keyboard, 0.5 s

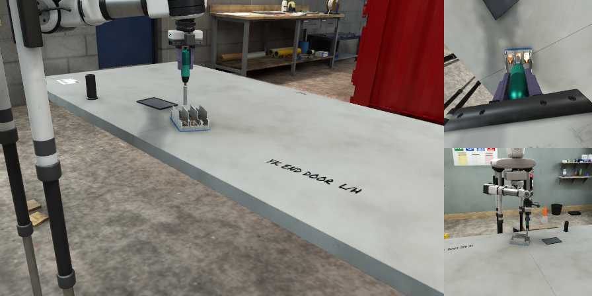R -119 257 1370, 0 100 0, 87 0 49, 30. Base. Camera 1210, 2 38 92, 100 -4 0

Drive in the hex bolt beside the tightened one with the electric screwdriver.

> a1 f13 x30
